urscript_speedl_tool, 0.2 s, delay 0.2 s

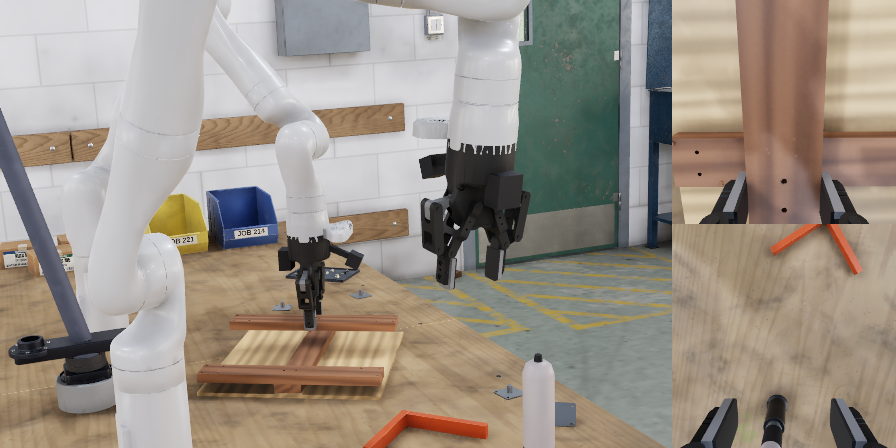R 138 280 1041, -9 99 9, 86 3 51, 60. L -68 510 1632, 0 100 0, -19 0 -98, 43. Camera 584, -1 21 98, 100 5 0

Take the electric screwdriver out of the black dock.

speedl(in_tool([-0.213, -0.011, 0.000, -0.10, -0.16, 0.57]), a=5) # right
rq_move(73) # right
speedl(in_tool([0.000, 0.000, 0.000, 0.00, 0.00, 0.00]), a=5) # left
rq_move(155) # left
